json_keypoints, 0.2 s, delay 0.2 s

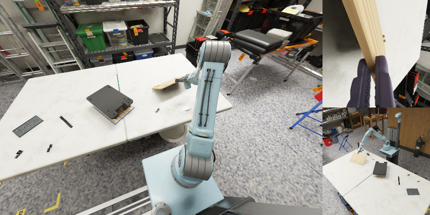R 648 -240 122, 78 18 -60, 58 14 80, 7. Base. Camera 11 159 676, 59 -21 -78, -34 -94 0
{"arm": {"points": [553.7, -261.3, 193.8, 639.8, -242.1, 111.4, 655.3, -238.4, 132.8]}, "base": [0.0, 0.0, 0.000]}

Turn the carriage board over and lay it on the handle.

{"arm": {"points": [569.9, -257.5, 248.3, 635.9, -242.7, 148.7, 651.1, -239.1, 161.3]}, "base": [0.0, 0.2, 0.000]}
